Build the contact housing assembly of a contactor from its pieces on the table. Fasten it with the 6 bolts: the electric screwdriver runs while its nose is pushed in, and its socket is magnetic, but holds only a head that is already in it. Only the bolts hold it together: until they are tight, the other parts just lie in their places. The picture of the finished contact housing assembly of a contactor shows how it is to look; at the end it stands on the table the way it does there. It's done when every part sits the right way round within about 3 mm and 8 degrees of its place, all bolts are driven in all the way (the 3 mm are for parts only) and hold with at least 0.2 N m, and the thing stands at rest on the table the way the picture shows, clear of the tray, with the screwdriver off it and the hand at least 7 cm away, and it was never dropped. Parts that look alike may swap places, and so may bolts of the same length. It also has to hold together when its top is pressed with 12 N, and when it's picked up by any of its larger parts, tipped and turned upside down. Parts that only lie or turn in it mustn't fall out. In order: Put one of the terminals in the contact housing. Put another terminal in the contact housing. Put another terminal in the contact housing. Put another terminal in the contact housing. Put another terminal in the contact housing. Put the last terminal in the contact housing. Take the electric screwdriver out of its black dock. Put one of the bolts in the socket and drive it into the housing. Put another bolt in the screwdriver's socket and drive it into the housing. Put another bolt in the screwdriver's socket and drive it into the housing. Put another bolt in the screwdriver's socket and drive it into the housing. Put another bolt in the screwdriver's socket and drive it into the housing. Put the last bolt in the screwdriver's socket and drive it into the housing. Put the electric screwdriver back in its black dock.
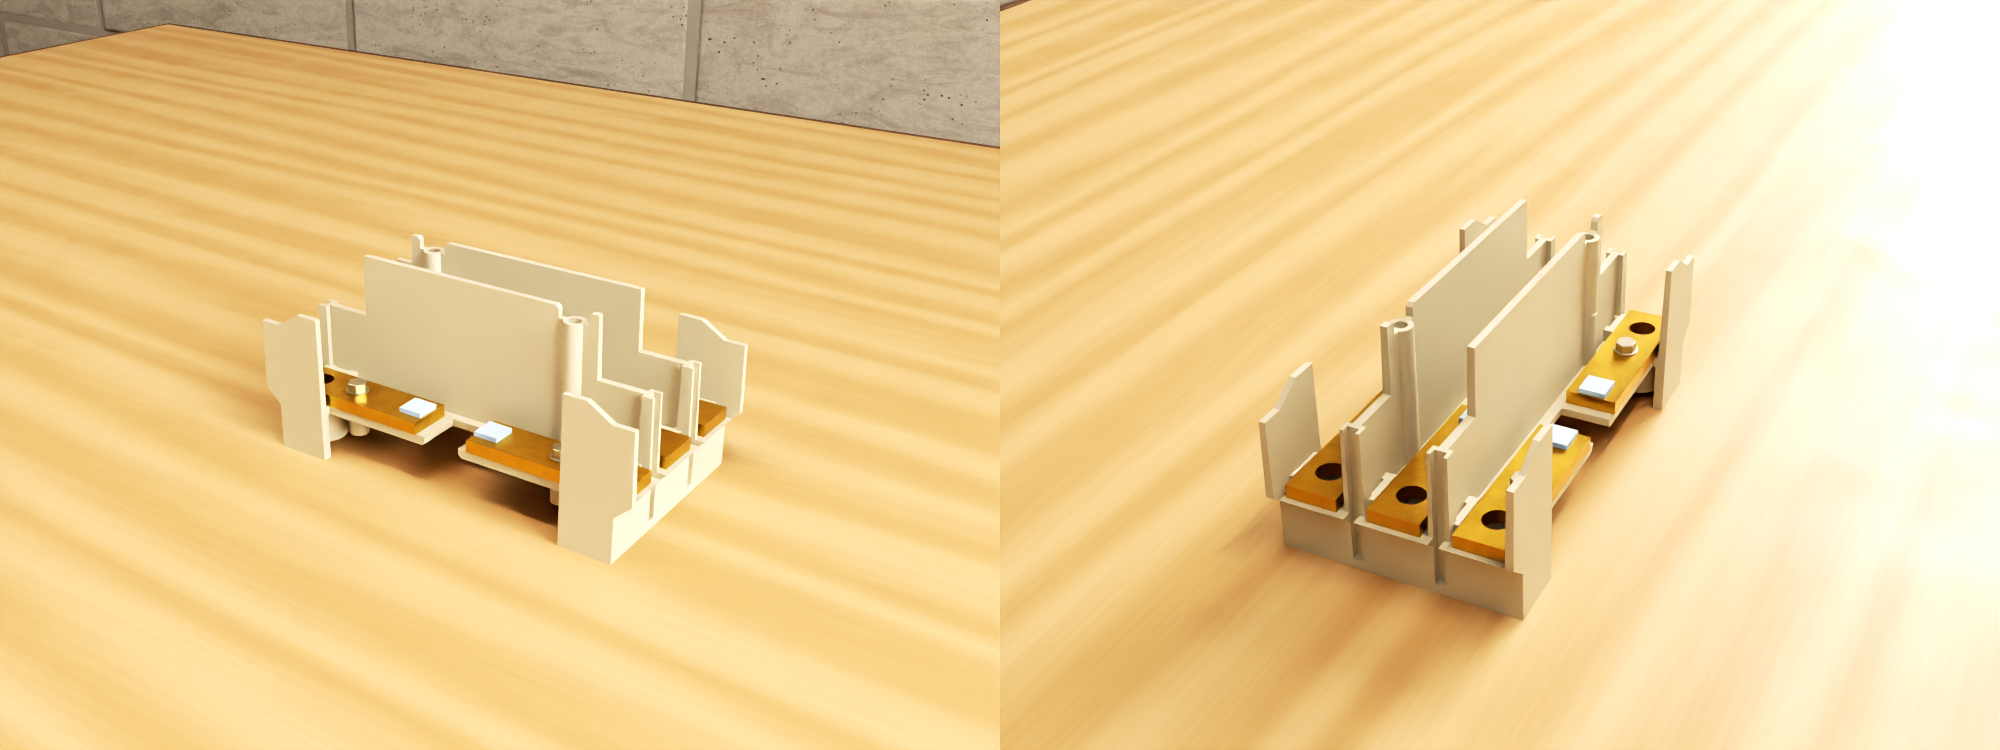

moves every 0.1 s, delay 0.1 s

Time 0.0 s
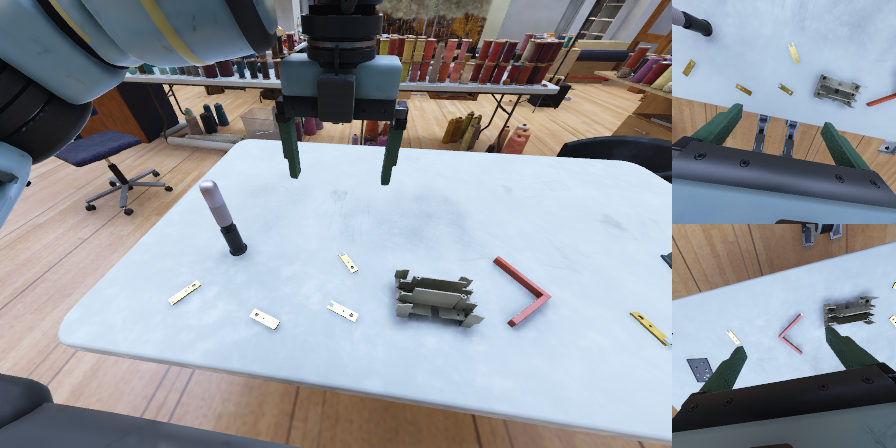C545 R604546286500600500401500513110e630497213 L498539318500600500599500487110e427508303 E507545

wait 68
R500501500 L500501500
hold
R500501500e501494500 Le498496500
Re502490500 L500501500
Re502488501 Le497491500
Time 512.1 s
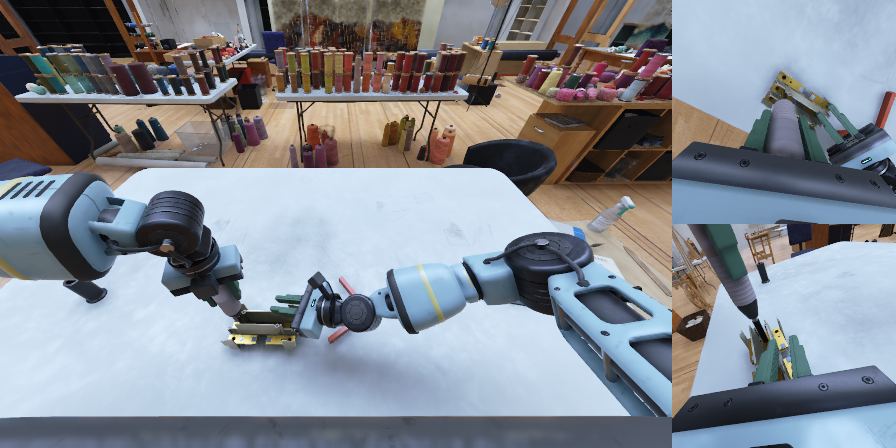C545 R460625314409534525527500596016e577569299 L441606307499600499595501532036e372533279 E500545

hold
hold
hold
L499504500
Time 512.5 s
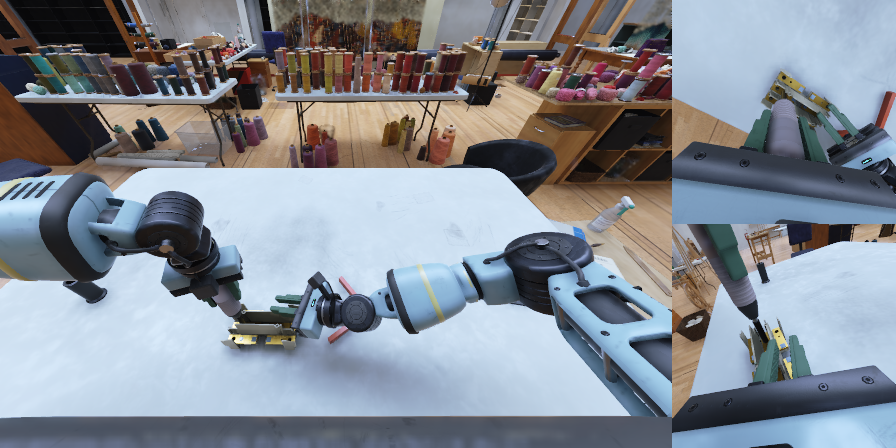C545 R460625314409534525527500596016e577569299 L441606307499600500595501532036e372533278 E500545

hold
hold
hold
hold
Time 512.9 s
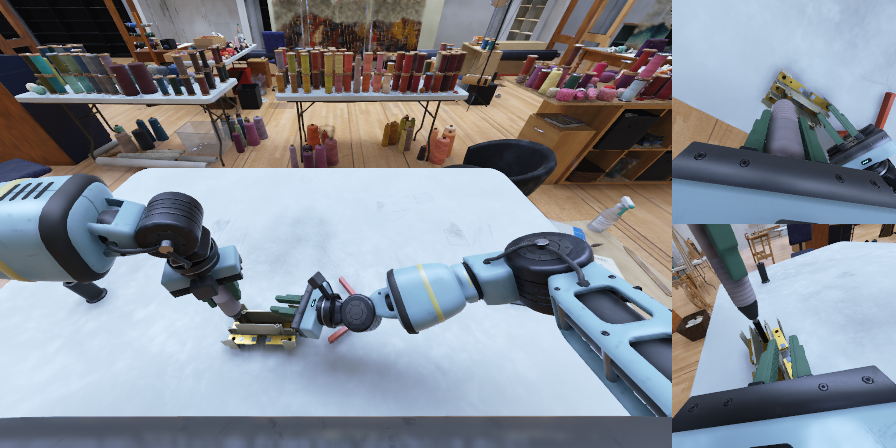C545 R460625314409534525527500596016e577569299 L441606307500600500594501533036e372533278 E500545

L500504500
hold
hold
hold
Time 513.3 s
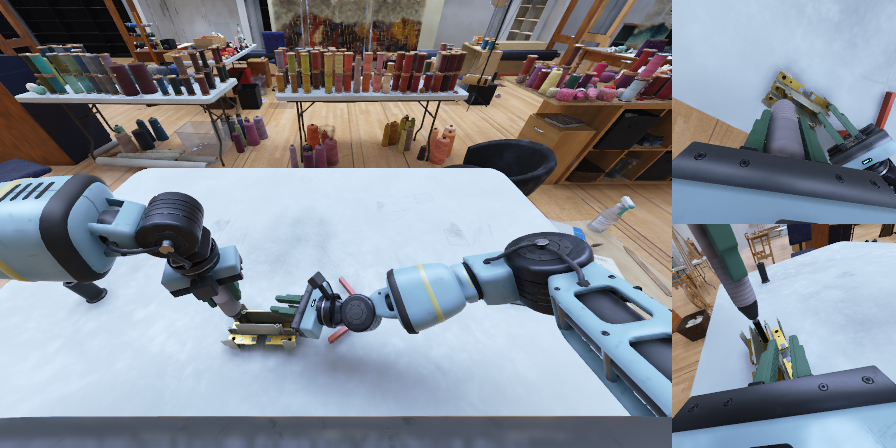C545 R460625314409534525526500596016e577569299 L441606307499600500595501532036e372533278 E500545

hold
hold
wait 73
L500503500
L500502500
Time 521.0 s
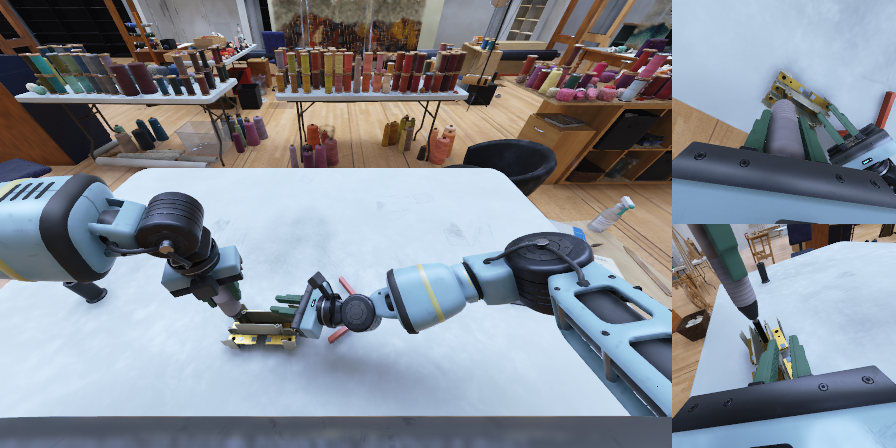C545 R460625314409534525526500596016e577569299 L441606307499600500595501532036e372533278 E500545

L500499500
L499496499
L499491499
L499482500e499490497
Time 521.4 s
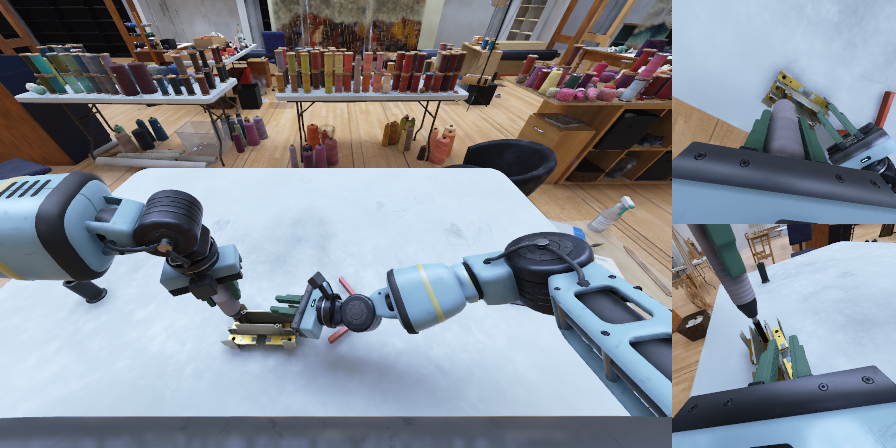C545 R460625314409534525526500596017e577569299 L441605307499600500595501532036e372533278 E500545

R500501499 L500472501
R500497499 L501467501
R502492499 L503464503
R506486501500500499500 L507467506
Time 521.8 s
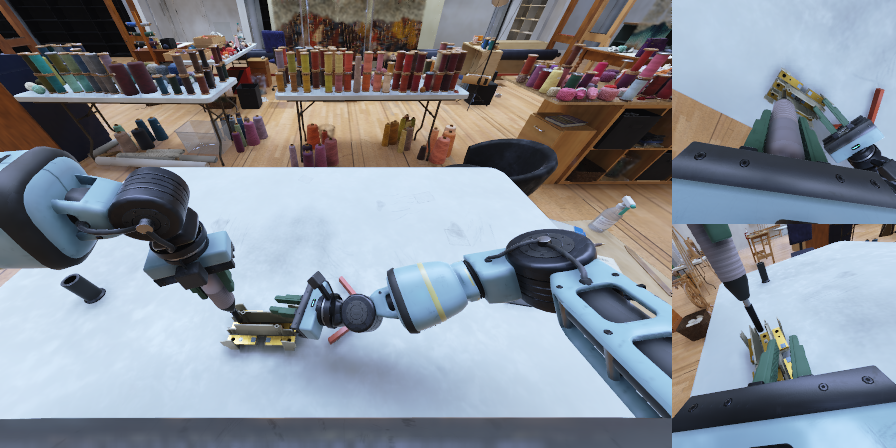C545 R460624313409534525526500596017e577567299 L441594306500600500595500532036e371527276 E500545

R514486504499500497497 L516472513e515483511
R527490506498500494507e515466504 L526479522
R538495508497500492500 L534484530e534486528
R547506508496500490500 L537491532
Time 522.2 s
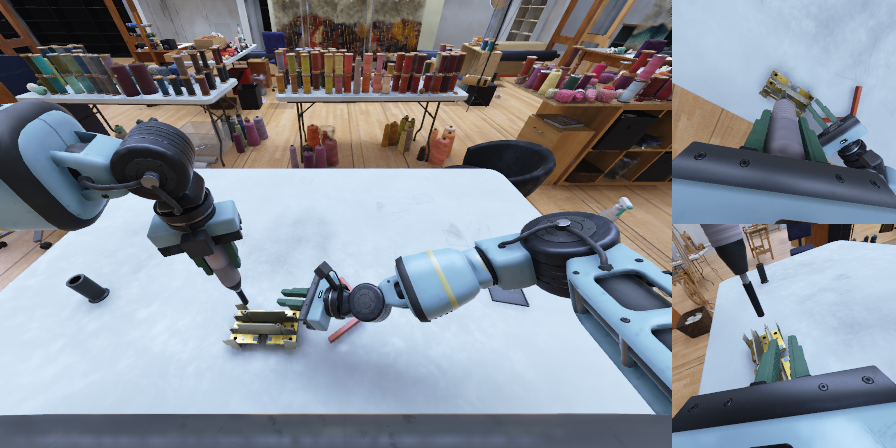C545 R467619316411538524526500596014e581558302 L447583314500600501595500532036e378523282 E500545

R549497514498500490500 L539481535
R551506510496500489500 L537488530
R550506511496500489503 L531489525
R551508510496500488500 L521493518e524495511
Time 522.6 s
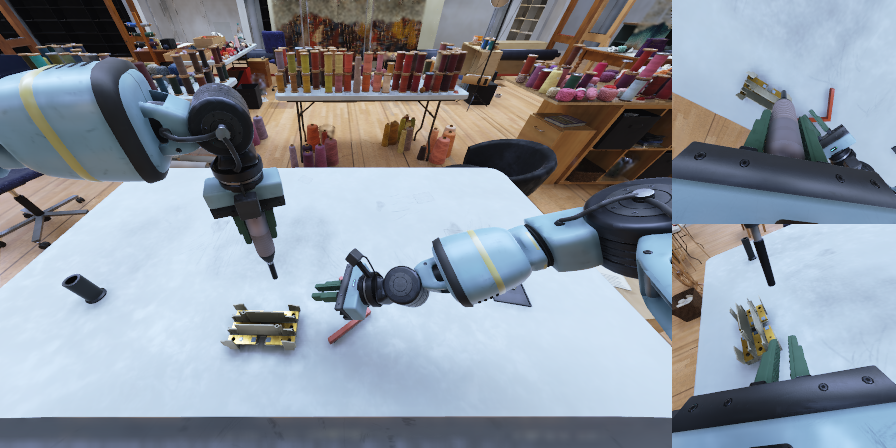C545 R488620319418553522527501596014e593544299 L463577326499600499595501532036e395518293 E500545

R552509511497500488496 L512497510
R553509512497501489500 L504498504
R553507512496501489500 L501498501
R552507511496500488500e518485487
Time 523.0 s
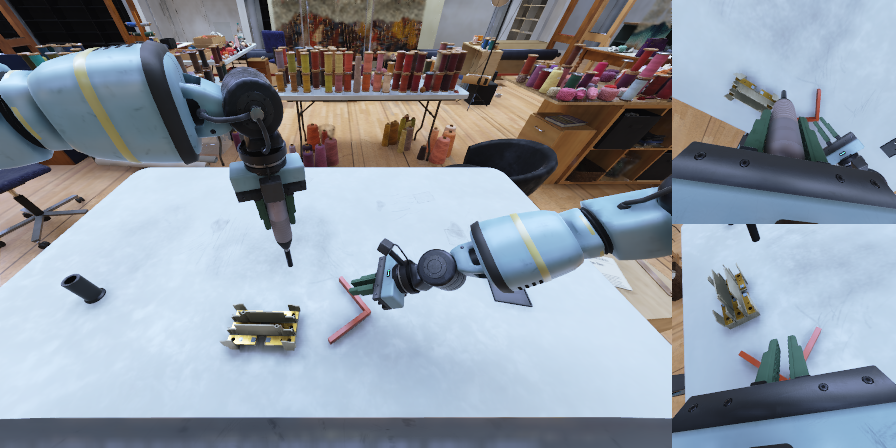C545 R510623323428567520528501596013e602533293 L470574331500600500595500532036e402516295 E500545

R551506511497500488500
R555508512497501487500e523498483
R554507512496501488500
R553509511496500489500e524513481
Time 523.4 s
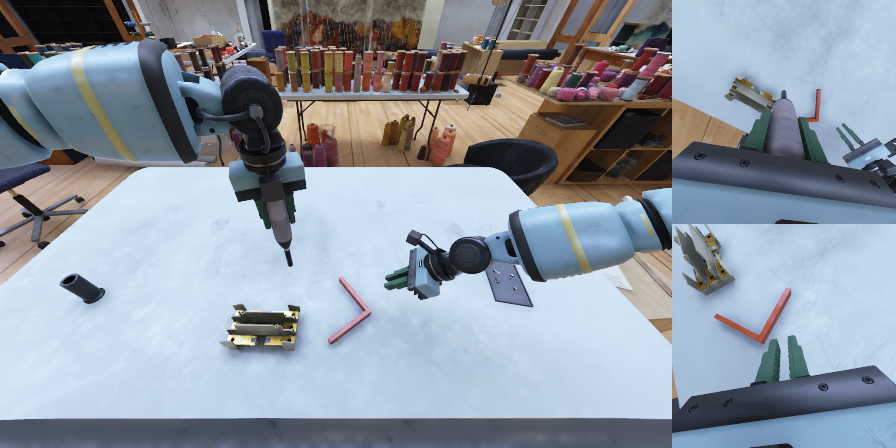C545 R533625328441579516528502596013e611529287 L470574331500600500595500532036e402516295 E500545

R553508511497500489500e524517479
R553508510497501489500e521517481
R552507510497501489500e516516484
R553508510496500488500e513518486
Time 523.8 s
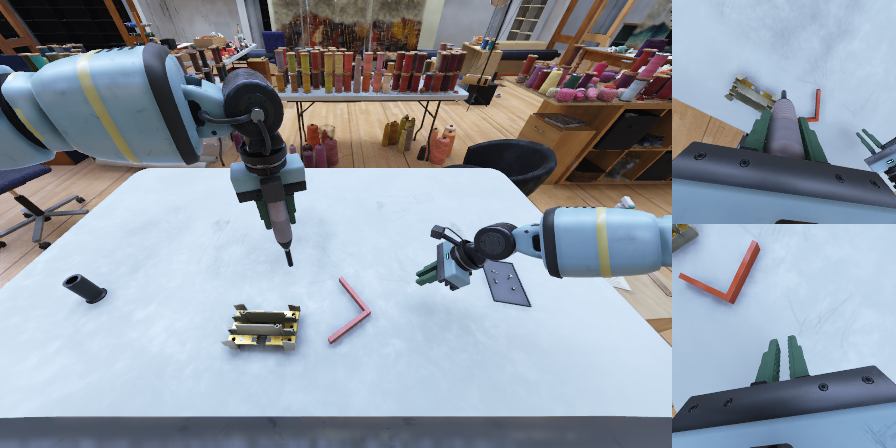C545 R553630333453587513529502596013e621536279 L470575332500600500595500532036e402517296 E500545

R552504513497500488500
R552508511497501488500e504508496
R550504513497501489500e503508496
R550503511497501489500
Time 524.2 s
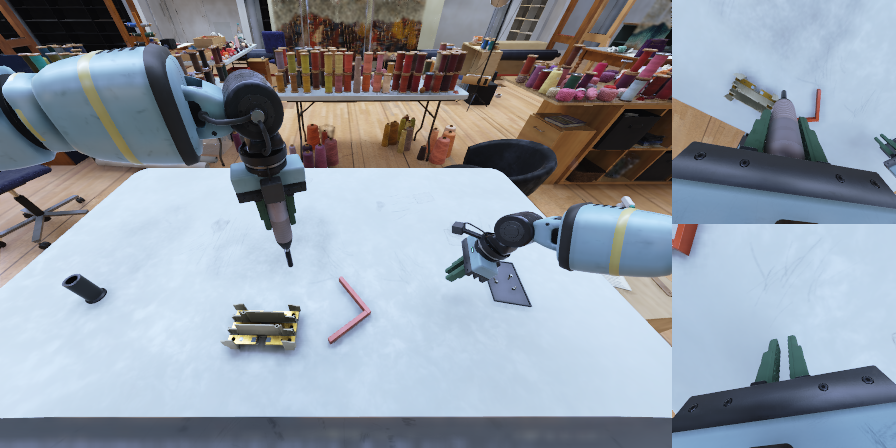C545 R576633337468595508530502595013e625541274 L470575332500600500595500532036e402517296 E500545

R551503512497500489500
R553506512497500488500
R552508512497501489500
R549509511498501490500
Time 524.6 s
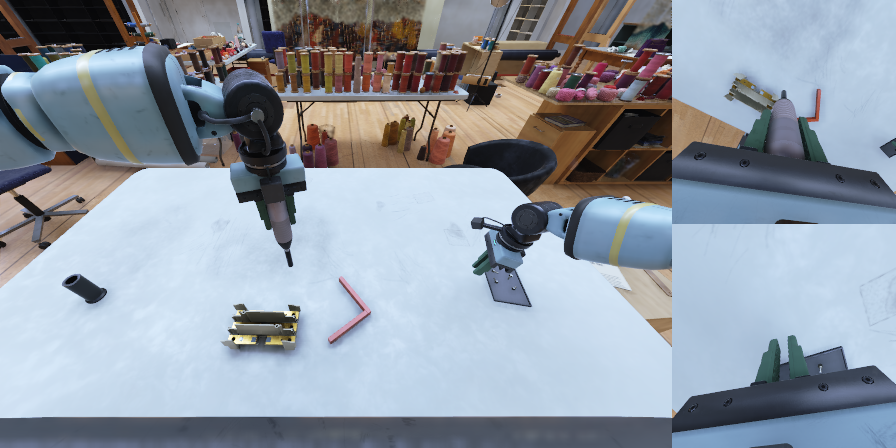C545 R598634343484599504531501595013e624544275 L470575332500600500595500532036e402517296 E500545

R541511510498500491500
R531515507499500494500e489509511
R522516504500500497500
R512512502500500498500
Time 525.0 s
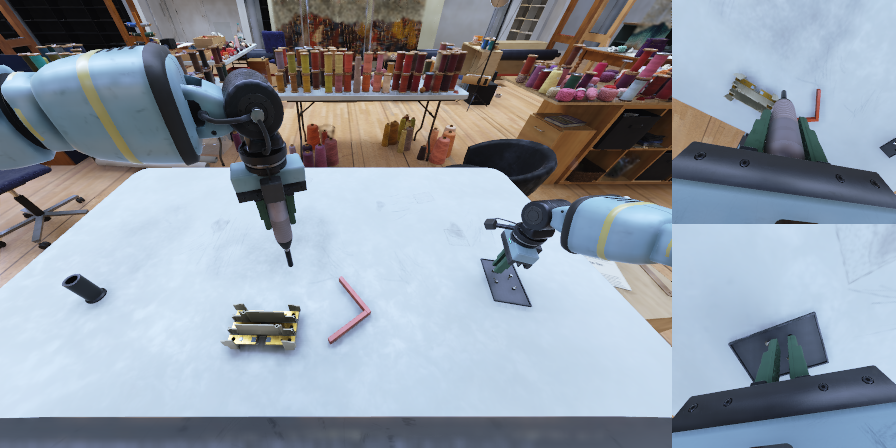C545 R619640347498600500532501595013e620548279 L470575332500600500595500532036e402517296 E500545

R504508501
R501503501
hold
hold
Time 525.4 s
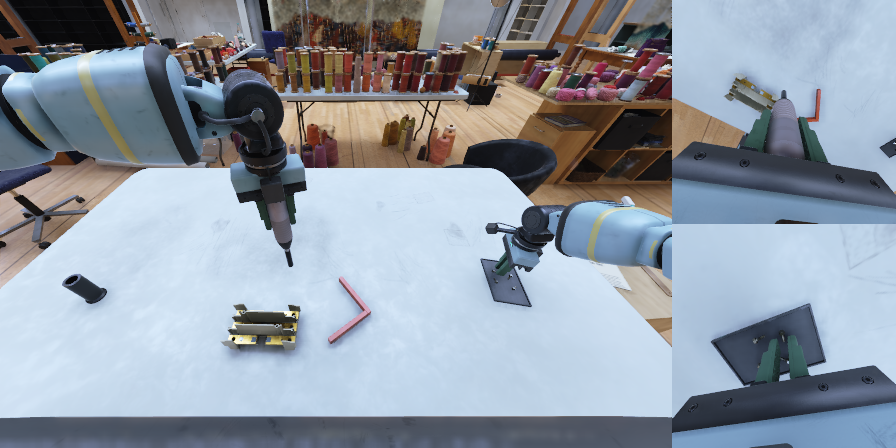C545 R623643348500600500532500595013e619551281 L470575332500600500595500532036e402517296 E500545

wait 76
R500502499
R500503499500501500500
R501505500
R501506500500501500500
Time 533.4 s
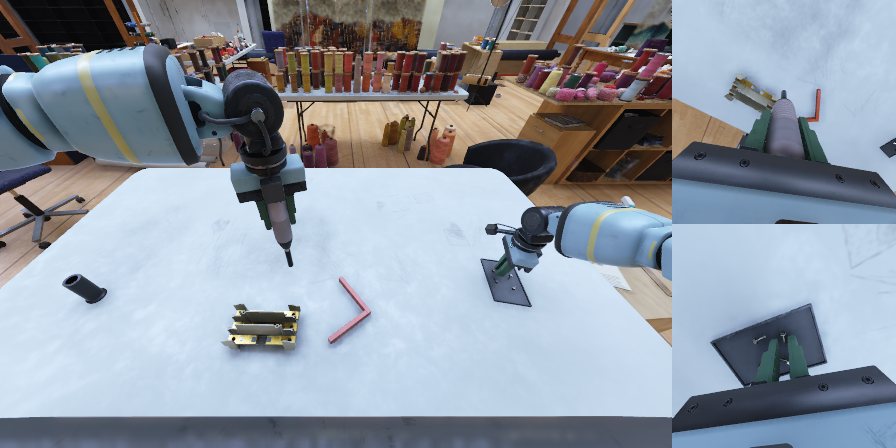C545 R623644348500600500533500595013e619551281 L470575332500600500595500532036e402517296 E500545

R500506499
R500504499
hold
R500501500500500500488
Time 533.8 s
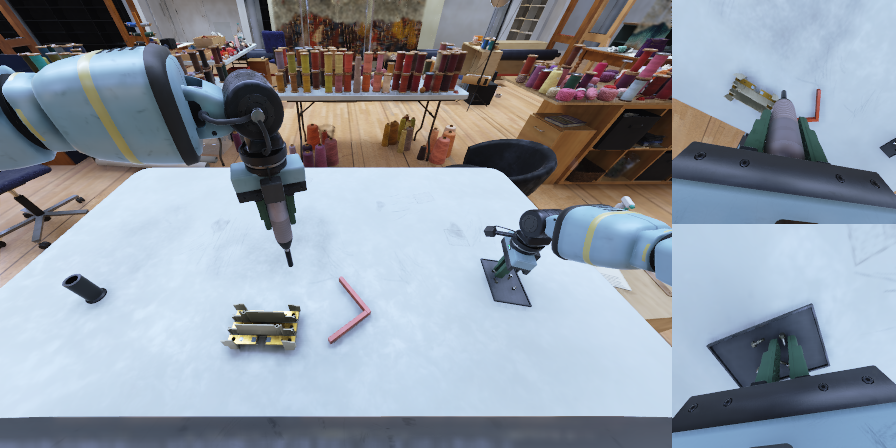C545 R623646348500600500533500594013e618552281 L470575332500600500595500532036e402517296 E500545

hold
hold
hold
hold
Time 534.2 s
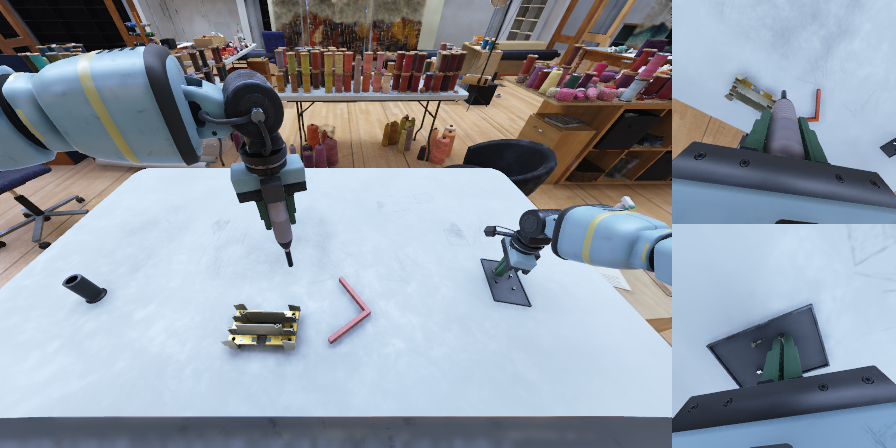C545 R623646348500600500534500594003e618553281 L470575332500600500595500532036e402517296 E500545

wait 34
R500497499
R498493499
R490487500500500503500
R480484498500499506500
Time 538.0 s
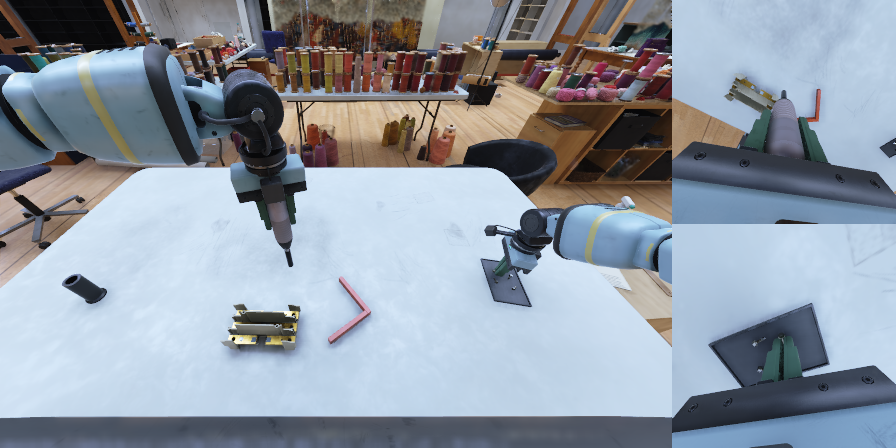C545 R622645347500600500533500594003e619551280 L470575332500600500595500532036e402517296 E500545

R467485497500498509500
R456489496500497512500e505493496
R449492495500497515500
R446493493501496516500
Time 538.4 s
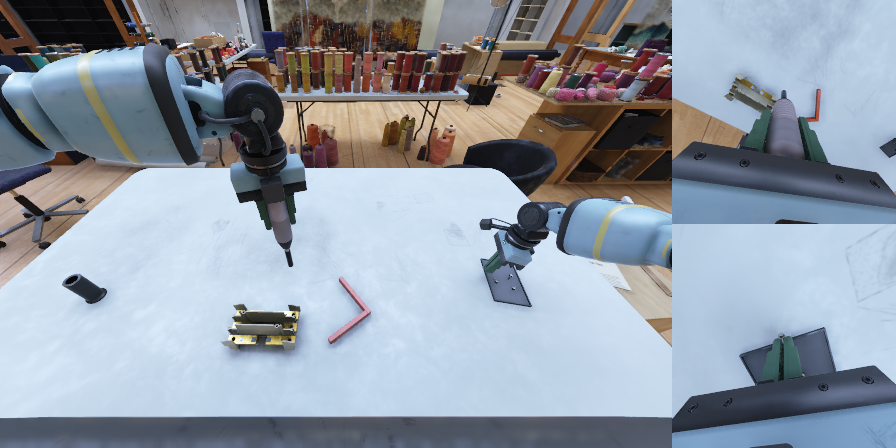C545 R609639346488599500530504595003e621548278 L470575332500600500595500532036e402517296 E500545

R445493494501496516500
R444494493501496516500e499503500
R444494493501497516500
R444493492502497516500
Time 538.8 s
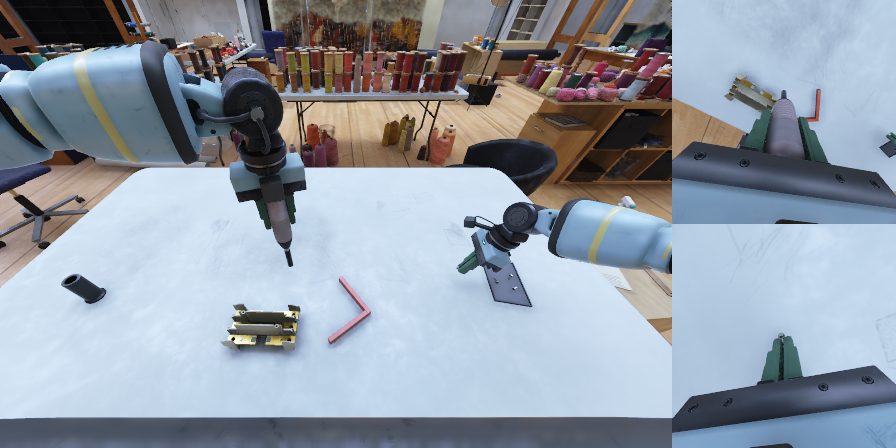C545 R585636344465594500523509597003e622549277 L470575331500600500595500532036e402516296 E500545

R444494489502496516500
R444492490502496516500e497508502
R444492492502497516500
R444492494502497516500
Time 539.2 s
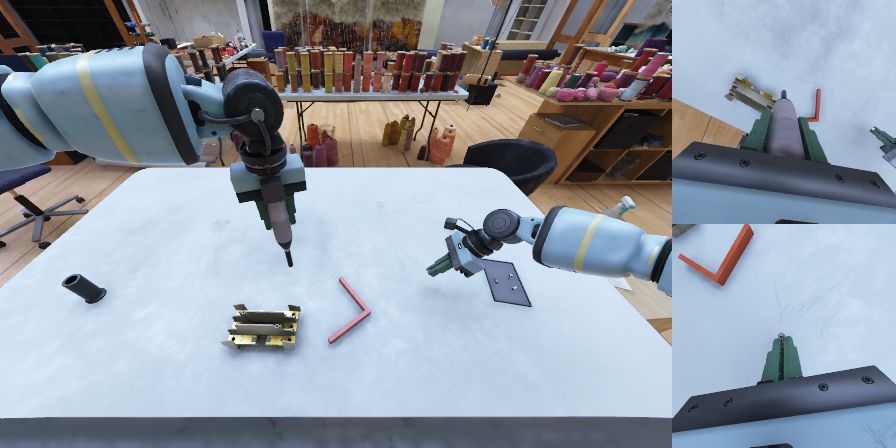C545 R561633340444583500516511598003e621552278 L470575332500600500595500532036e402517296 E500545

R446493494503497516500
R446494493503498516500
R446494493503498515500e487518507
R446493494503498515500
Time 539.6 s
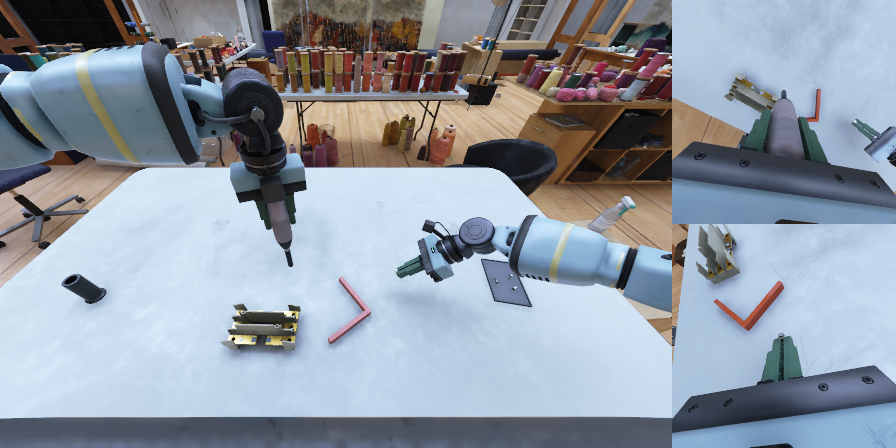C545 R537629337426568500509510599003e618559279 L470575331500600500595500532036e402516296 E500545

R445492495503498516500
R445492494503498516500
R447491493504498516500
R449490493504499516500
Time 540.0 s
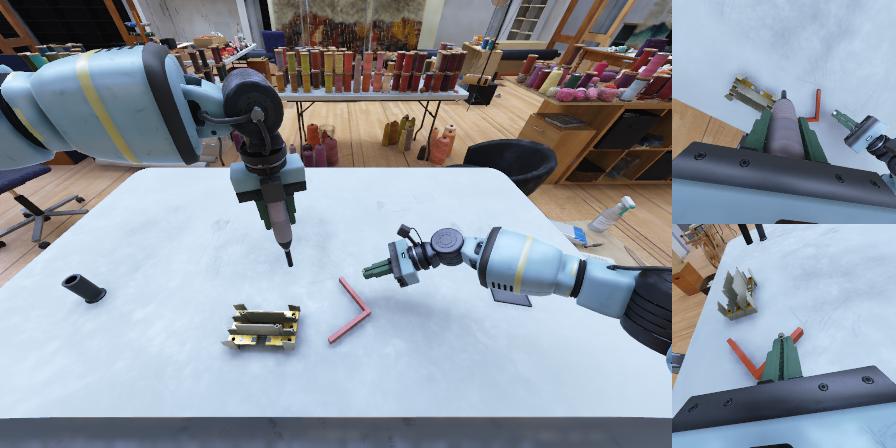C545 R516627335414552500505508600003e610570283 L470575332500600500595500532036e402517296 E500545

R449491493504499515500e474537497
R450491494504499514500
R452493495503499512500
R455493497502500509500
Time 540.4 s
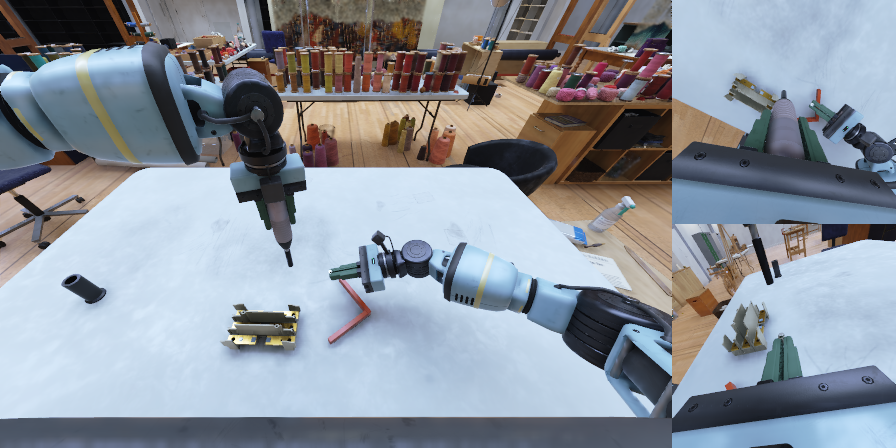C545 R491622332404528500501502600003e598584282 L470575331500600500595500532036e402517296 E500545

R461495497501500505500
R468497498
R477498499
R485499500
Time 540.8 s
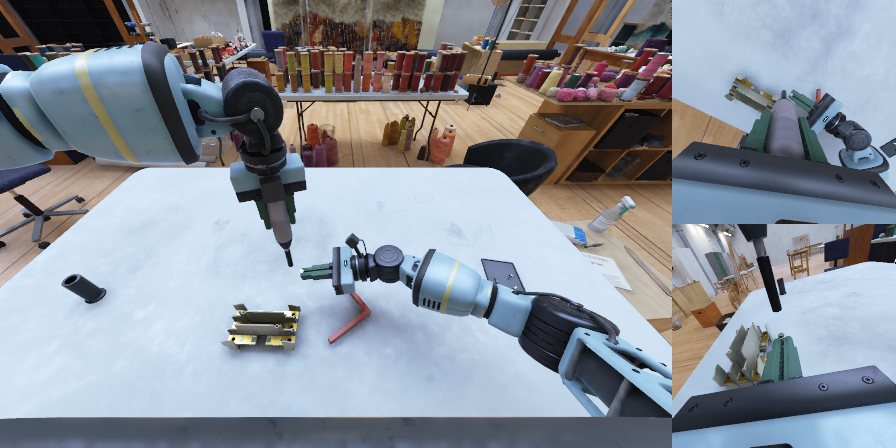C545 R475620331402520500500500600003e586590284 L470575331500600500595500532036e402516296 E500545

R493500500
hold
hold
hold
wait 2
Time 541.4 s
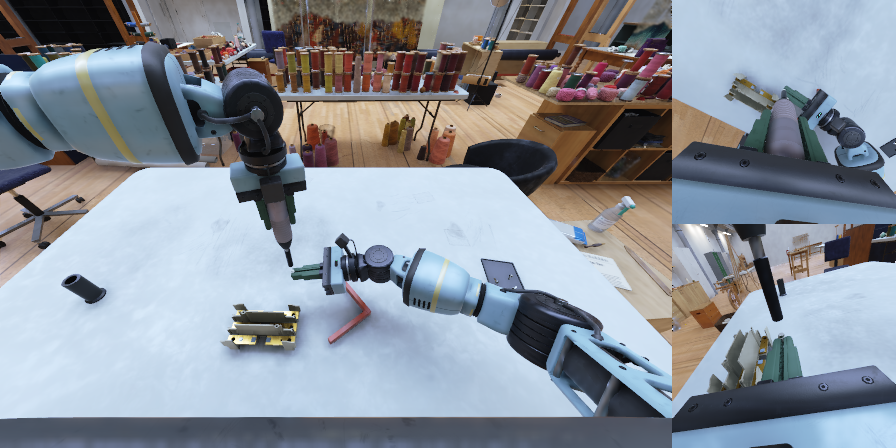C545 R470620331402520500500500600003e583590285 L470575331500600500595500532036e402517296 E500545

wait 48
R500498500
R500494501
R500491501
R500489501
R500490501
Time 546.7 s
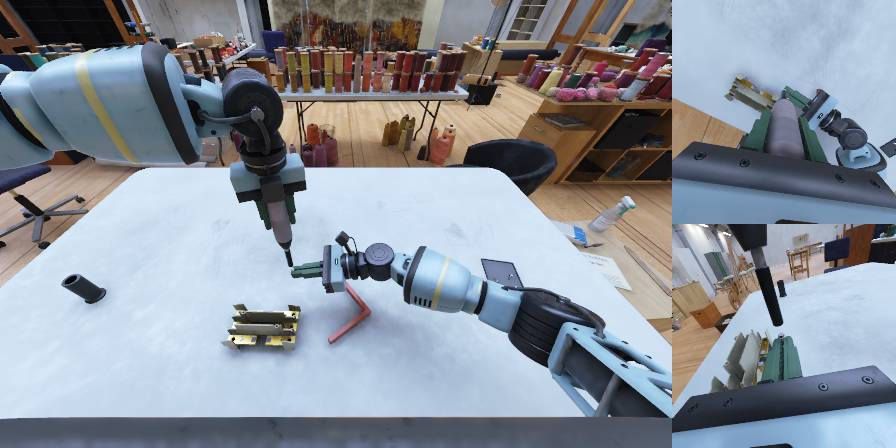C545 R470617331402520500500500600003e584589286 L470575331500600500595500532036e402517296 E500545

R500493500
R499495500
R499497500
R500497500 L500499500500488500500
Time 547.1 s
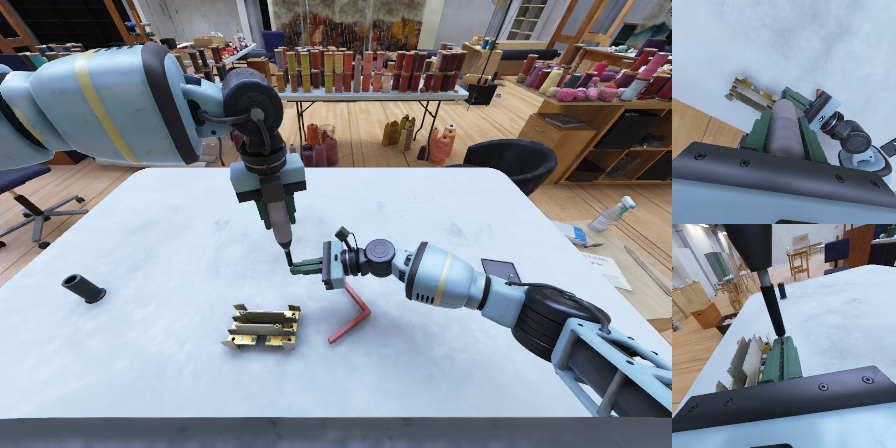C545 R470614331402520500500500600003e585587287 L470575331500600500595500532036e402517296 E500545

L500499500500465500500
L499499500500450500500e501491498
L499500499500445501500
L499499499500444501500
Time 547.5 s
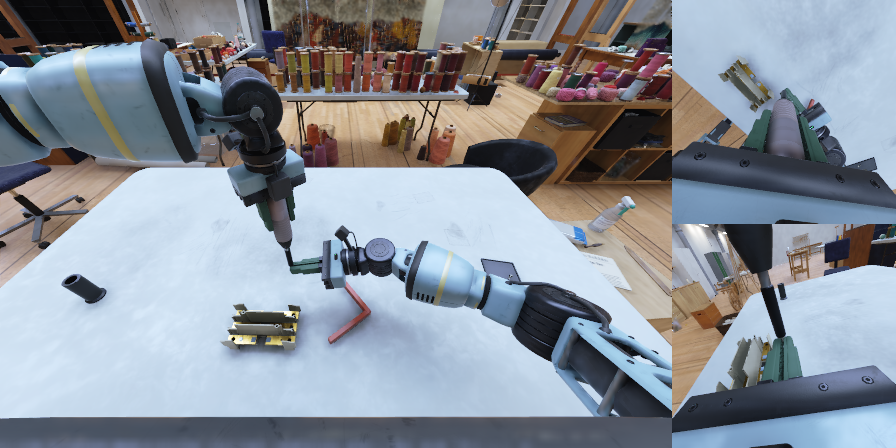C545 R469614331402520500500500600003e585587287 L470575332500600500572500569036e402515295 E500545

L499500499500444501500e503490497
L499498500500469501500
L500498500500514501500
L500497500501545501500
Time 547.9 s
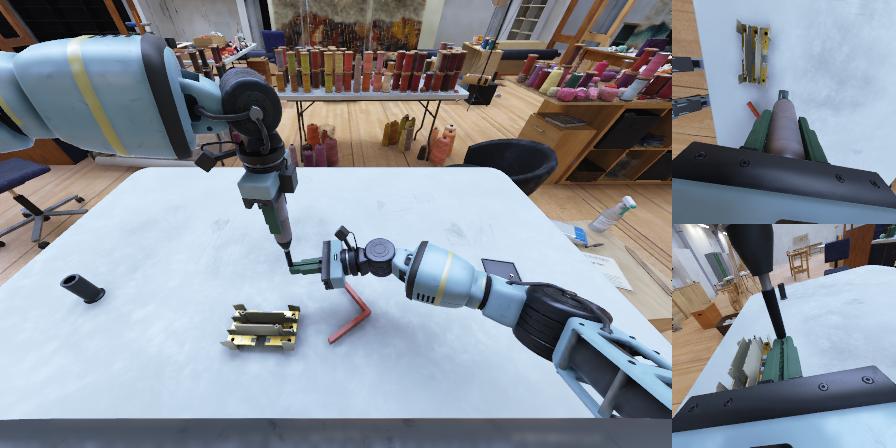C545 R469613330402520500500501600003e585587287 L469575331500600499511501599036e403511294 E500545

R500500499 L500500500500555501500e499508503
L500499501500556501500
L500499501500556500500e500506502
R500501499 L500501500500543500500
